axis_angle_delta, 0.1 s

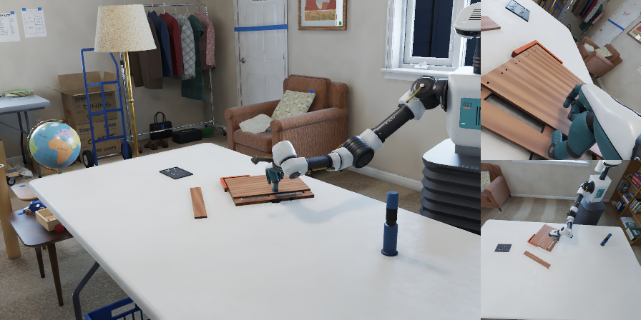R 424 -625 35, -8 -10 -99, -62 -77 13, 28, tips 16 17 107, 16 77 107, 6 43 74, -10 40 66, -21 39 59. Base. Camera 1831 431 692, -72 -62 -29, -64 77 -4

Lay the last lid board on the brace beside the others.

position: 0.2 0.4 1.3; rotation: 0.33 0.81 -0.50 0.1; gripper: 2.8; thumb: 0.0 0.0 0.0; index: -0.1 0.0 0.0; middle: 0.0 0.0 0.0; ring: 0.0 0.0 0.0; little: 0.1 -0.1 -0.1
base: 0.0 0.0 0.0
